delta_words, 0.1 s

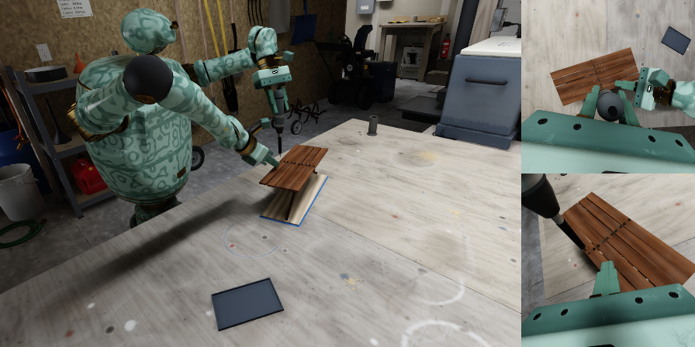R 17 453 883, 61 70 38, 53 0 -85, 0. L 43 289 936, 21 92 -34, -85 0 -53, 31. Base. Camera 601, -3 48 87, 100 6 0

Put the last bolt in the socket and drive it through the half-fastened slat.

R right 0 open 1 L right 1 down 4 tipaway 0 close 31
